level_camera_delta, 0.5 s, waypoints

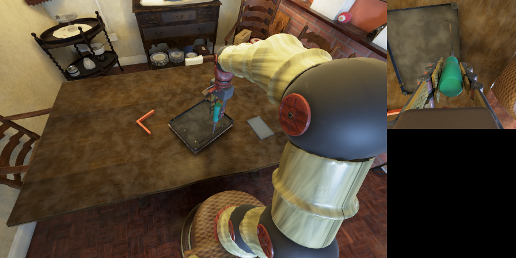R 115 572 499, 1 100 1, 60 1 -80, 33. Base. Camera 1536, 0 82 57, 100 0 0

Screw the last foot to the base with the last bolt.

R500505500500500500467 B500500500
